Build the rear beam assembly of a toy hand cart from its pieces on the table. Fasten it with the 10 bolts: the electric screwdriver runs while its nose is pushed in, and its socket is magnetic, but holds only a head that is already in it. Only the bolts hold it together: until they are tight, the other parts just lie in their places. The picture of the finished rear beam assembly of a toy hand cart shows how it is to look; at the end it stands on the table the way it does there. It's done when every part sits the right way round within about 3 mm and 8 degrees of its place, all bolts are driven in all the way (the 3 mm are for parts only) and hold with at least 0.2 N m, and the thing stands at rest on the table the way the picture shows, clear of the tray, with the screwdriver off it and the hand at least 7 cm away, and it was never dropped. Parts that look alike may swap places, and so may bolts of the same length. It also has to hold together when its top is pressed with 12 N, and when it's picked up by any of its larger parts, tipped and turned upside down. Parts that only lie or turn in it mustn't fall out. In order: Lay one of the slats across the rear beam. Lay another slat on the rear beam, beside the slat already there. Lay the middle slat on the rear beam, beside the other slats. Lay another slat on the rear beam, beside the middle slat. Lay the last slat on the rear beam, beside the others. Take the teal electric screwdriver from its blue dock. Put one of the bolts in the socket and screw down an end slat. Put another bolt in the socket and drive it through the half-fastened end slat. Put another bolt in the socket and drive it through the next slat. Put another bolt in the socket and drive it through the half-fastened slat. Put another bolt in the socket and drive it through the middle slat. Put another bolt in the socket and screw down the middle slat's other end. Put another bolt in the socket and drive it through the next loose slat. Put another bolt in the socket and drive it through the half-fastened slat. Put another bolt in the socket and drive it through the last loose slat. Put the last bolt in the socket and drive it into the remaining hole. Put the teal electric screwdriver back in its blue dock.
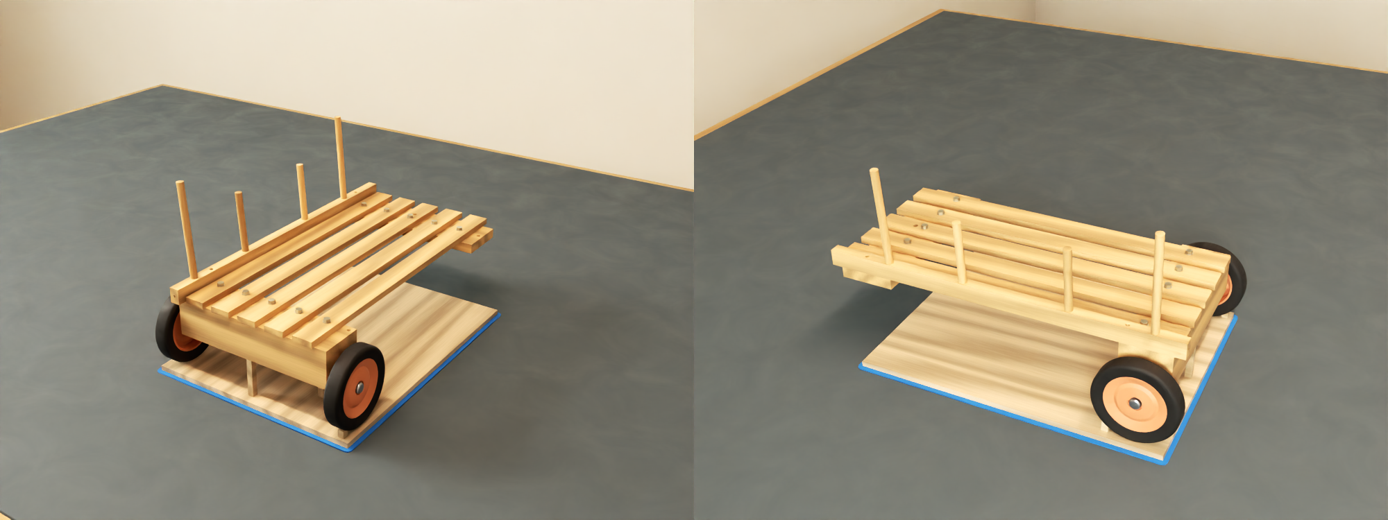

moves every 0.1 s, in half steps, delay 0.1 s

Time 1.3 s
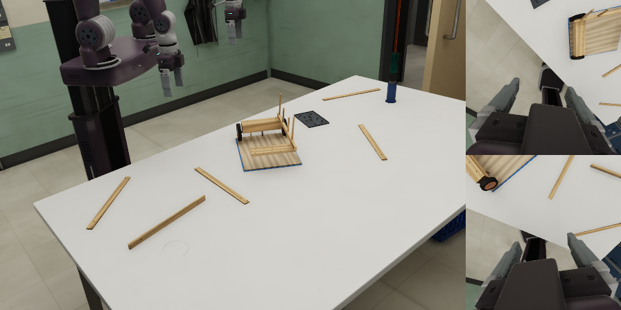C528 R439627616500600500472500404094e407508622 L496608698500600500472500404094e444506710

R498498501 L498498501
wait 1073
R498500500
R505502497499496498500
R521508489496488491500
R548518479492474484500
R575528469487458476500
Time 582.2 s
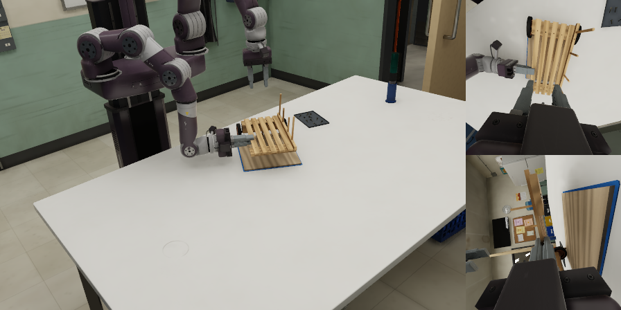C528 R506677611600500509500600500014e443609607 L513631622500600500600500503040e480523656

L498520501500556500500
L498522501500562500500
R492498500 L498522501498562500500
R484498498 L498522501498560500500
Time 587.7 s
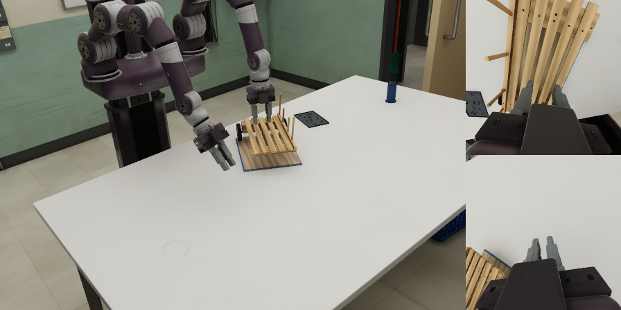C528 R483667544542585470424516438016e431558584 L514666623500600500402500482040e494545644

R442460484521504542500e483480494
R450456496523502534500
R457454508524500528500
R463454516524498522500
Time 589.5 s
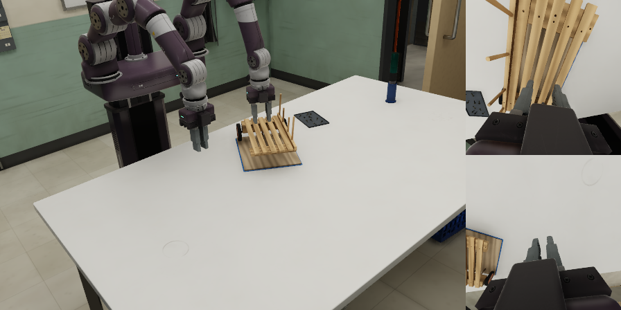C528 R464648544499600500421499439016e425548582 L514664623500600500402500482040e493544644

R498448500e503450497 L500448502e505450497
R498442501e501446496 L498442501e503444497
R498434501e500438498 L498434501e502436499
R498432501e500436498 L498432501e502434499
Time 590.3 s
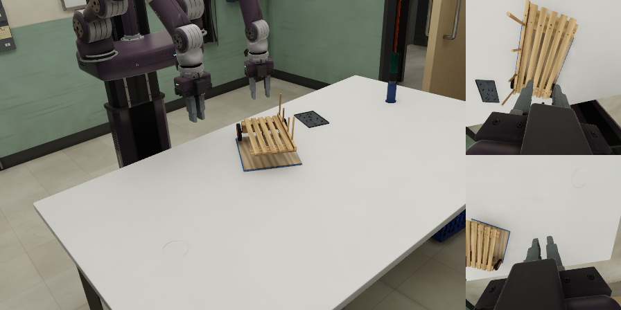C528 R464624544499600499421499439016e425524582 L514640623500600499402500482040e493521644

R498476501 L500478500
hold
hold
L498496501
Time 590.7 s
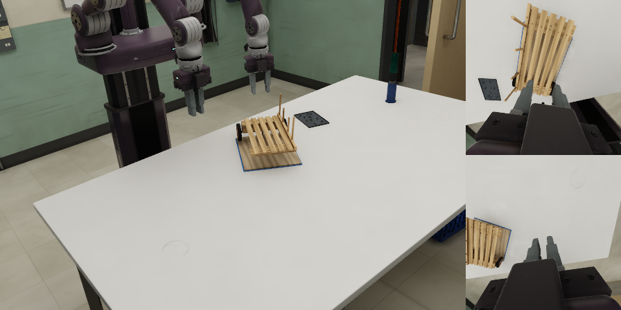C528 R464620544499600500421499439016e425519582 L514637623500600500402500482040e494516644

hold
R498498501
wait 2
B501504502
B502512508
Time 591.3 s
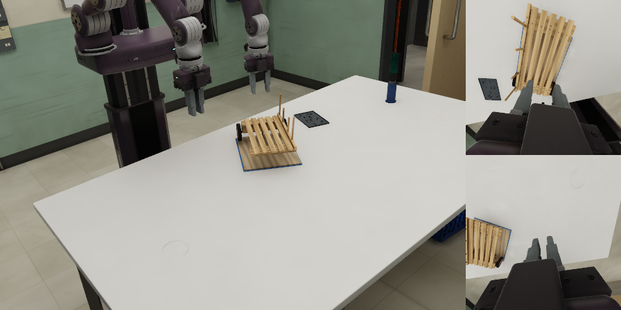C528 R464620544499600500421499439016e425519582 L514637623500600500402500482040e494516644

B503523515
B504533522
B506544528
B507552534
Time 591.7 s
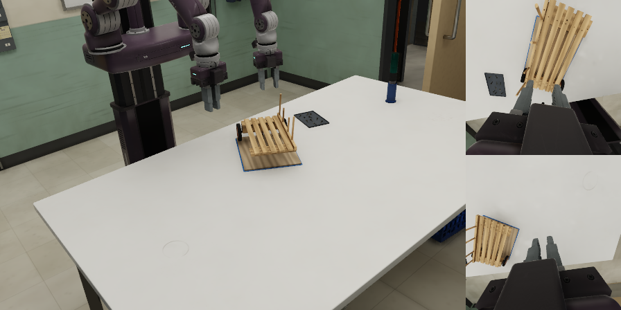C528 R479620552499600500424499435016e436519587 L525636634500600500403500477040e502516652

B507559538
B507564541
B508567543
B508568545
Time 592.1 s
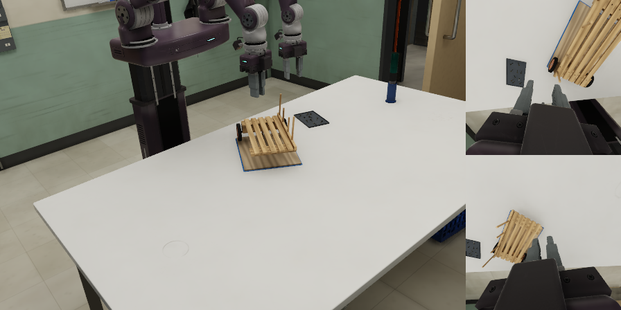C528 R514620575499600500432499427016e466519604 L551637661500600500406500466040e524516675

B508567544
B507566543
B507561540
B507555536
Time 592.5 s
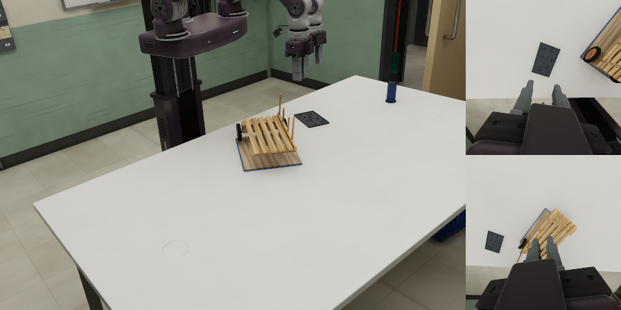C528 R550620605499600499442499419016e498519627 L575637695500600499411500454040e547516706

B506547530
B505539525
B504528518
B502516511
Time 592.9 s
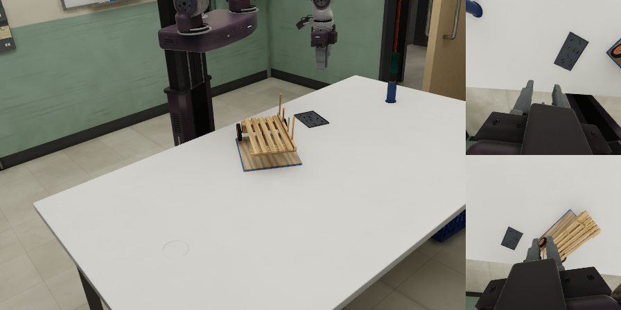C528 R571620628499600499449499414016e519519647 L589637720500600499415500447040e560515729

B501507505
B504507506
B510514511
B517523519
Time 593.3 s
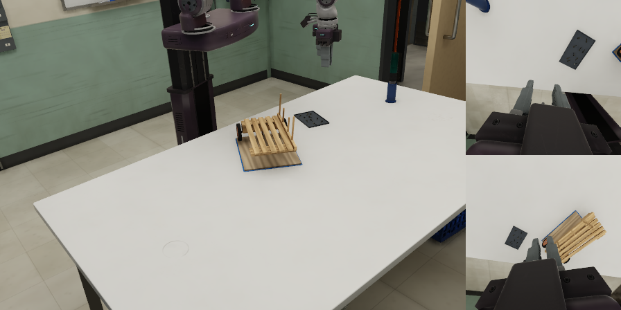C528 R575620632500600500451499413016e524519652 L591636724501600500417500445040e564515735

B523533526
B527541532
B531548538
B534552542
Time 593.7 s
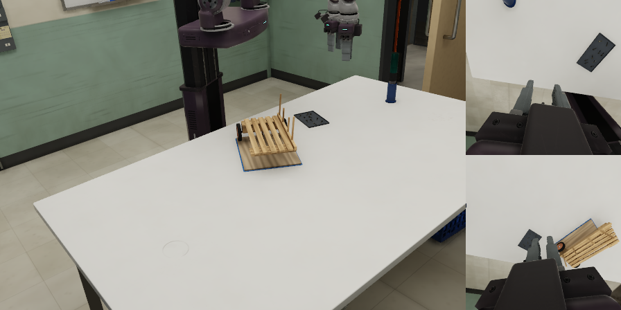C528 R599620649499600499458499409016e544519663 L608637743500600500421500438040e577516749

B536556545
B537557546
B537558546
B536557545
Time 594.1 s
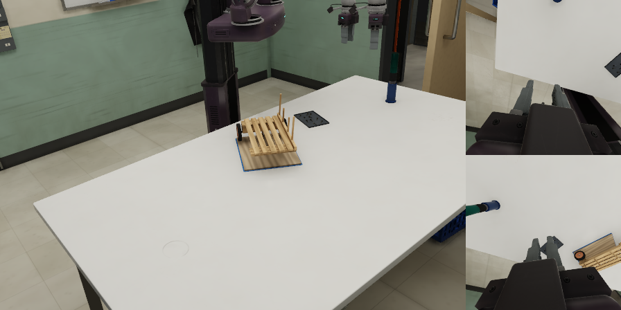C528 R633620680499600499470499405016e575519686 L628636773500600500430500429040e597516775

B534554542
B532548538
B527541533
B522533528
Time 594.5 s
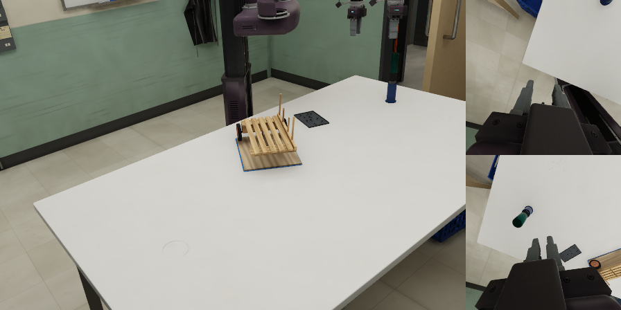C528 R660620713499600499482498402016e602519712 L645637805500600499439499421040e613515803

B517525521
B511516513
B505507505
hold
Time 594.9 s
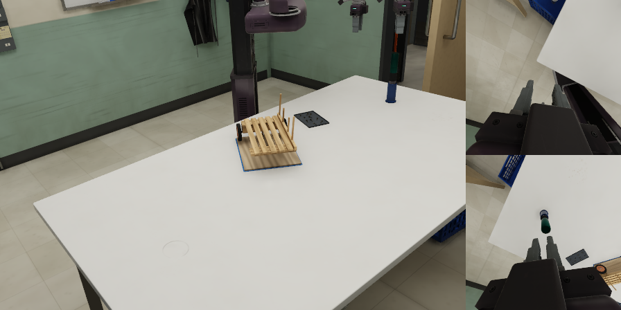C528 R670620727499600499487499401016e615519726 L650637819500600499443500418040e620515818

hold
hold
hold
hold
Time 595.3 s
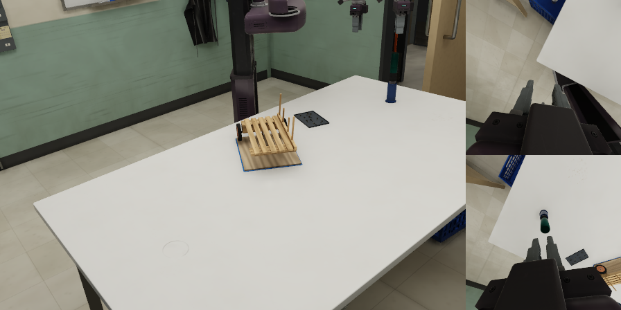C528 R670620726500600499487499401016e616519726 L650636818500600500443500418040e620516818

hold
hold
hold
hold
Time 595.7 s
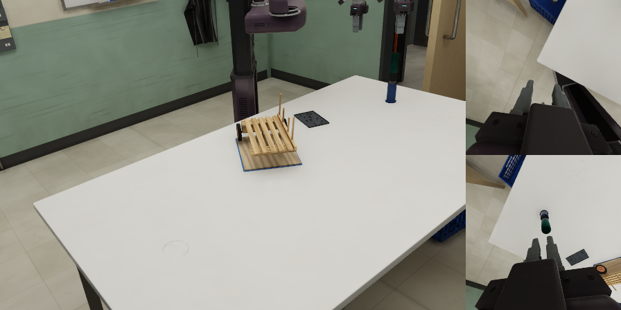C528 R670620727500600499487499401016e616519726 L650637818500600500443500418040e620516818

hold
hold
hold
hold
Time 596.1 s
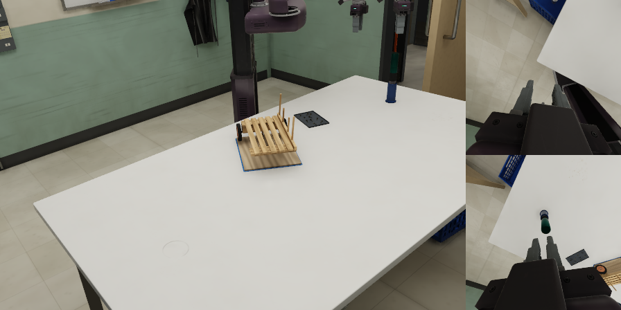C528 R670620727500600499487499401016e616519726 L650637818500600500443500418040e620516818

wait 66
R496502499
R494512499
R492526498500500500540
R491544496
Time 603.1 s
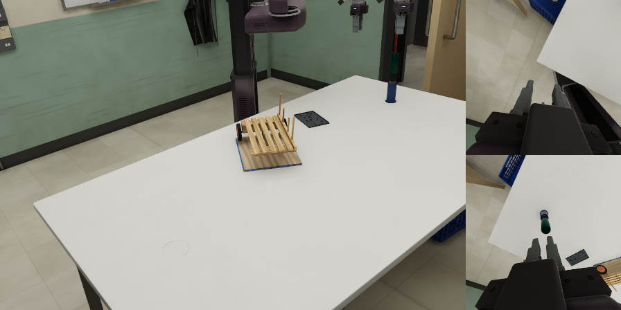C528 R670621727500600499487499401016e616520726 L650636818500600500443500418040e620516818

R489560493
R489572493
R489580495500498498500
R493578496
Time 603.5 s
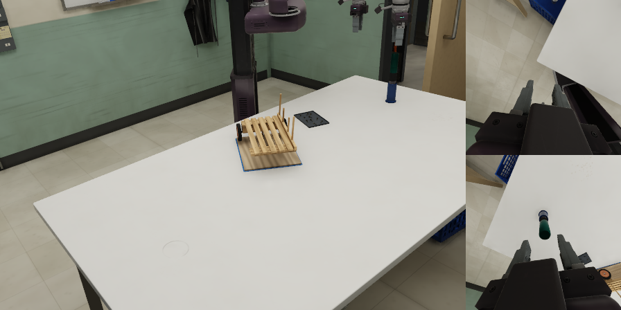C528 R668634726499600499487499401056e620526726 L650636818500600500443500418040e620516818

R494574499
R498568500
R500564500
R498558501
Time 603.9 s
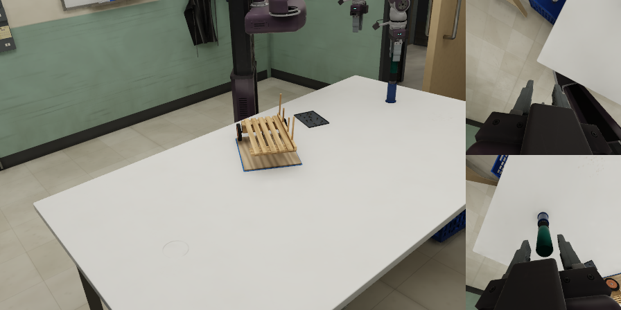C528 R667650726499600499488499401056e624537726 L650636818500600500443500418040e620516818

R498546501
R498532500
R500520498
R499510498
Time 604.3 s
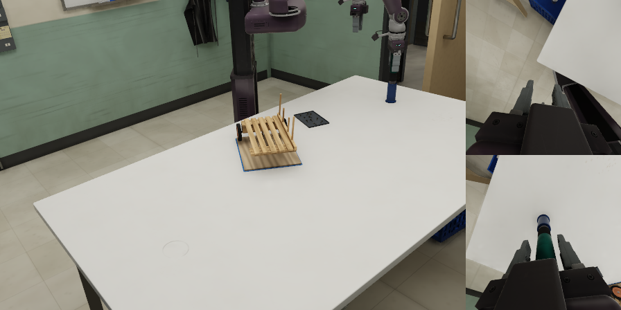C528 R668660726500600499488499401056e627546726 L650636818500600500443500418040e620516818

hold
hold
hold
hold
R498498500500500500460
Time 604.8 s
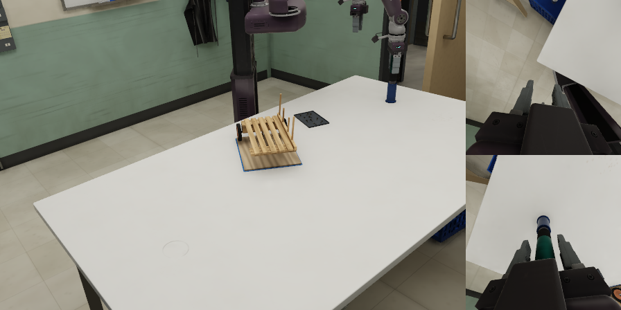C528 R668662726500600499488499401056e627547725 L650636818500600500443500418040e620516818

R498498500500500500460
R498498500500500500460
R498498501500500500490
R498498501500500500490
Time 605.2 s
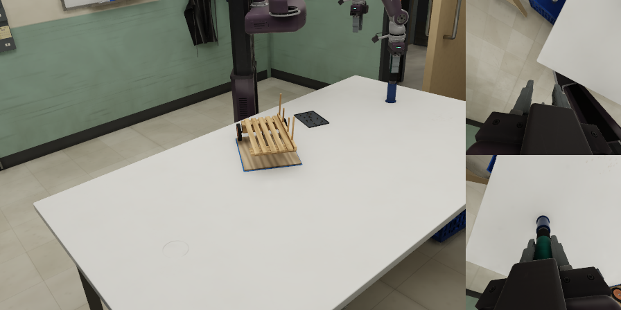C528 R668662725500600499488499401031e627547725 L650636818500600500443500418040e620516818

R498498501500500500490
hold
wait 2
R498496501
R496490501
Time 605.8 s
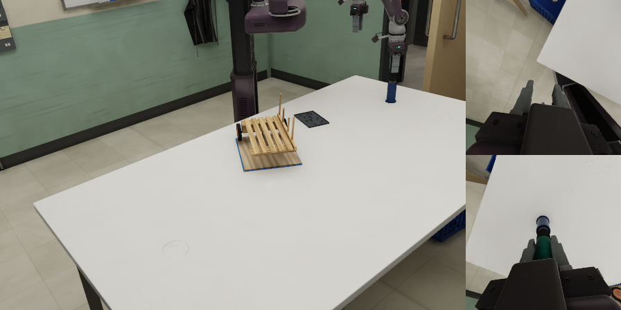C528 R668662725500600499488499401031e627548726 L650636818500600500443500418040e620516818

R496478501
R498462501
R498442501
R500426500
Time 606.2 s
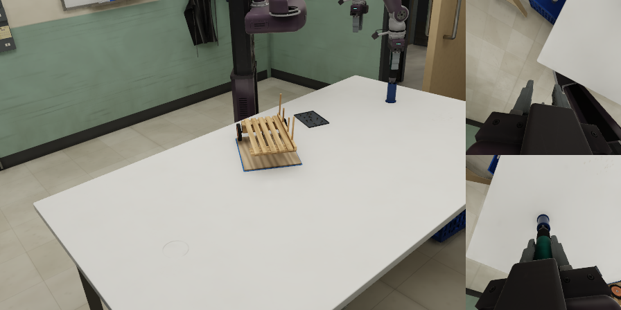C528 R667657726500600499488499401031e626544726 L650637818500600500443500418040e620516818

R498418500
R496422499
R498432500
R498446500
